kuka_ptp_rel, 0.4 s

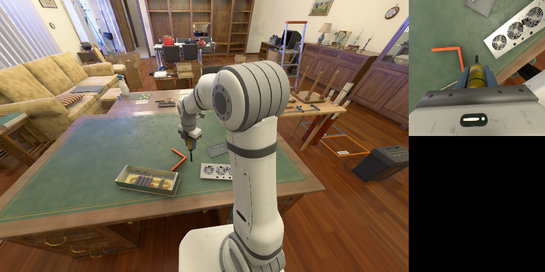R joints -18 17 109 0 53 -119, 512 150 200, 1 1 -100, -68 -73 -1, 33. Torso joints 430. Base. Camera 7 139 709, 74 -9 -66, -12 -99 0

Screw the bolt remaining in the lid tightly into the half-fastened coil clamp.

PTP_REL {A1 5.74, A2 0.25, A3 2.76, A4 0.25, A5 -3.06, A6 -1.58}
GRIP(0.2)
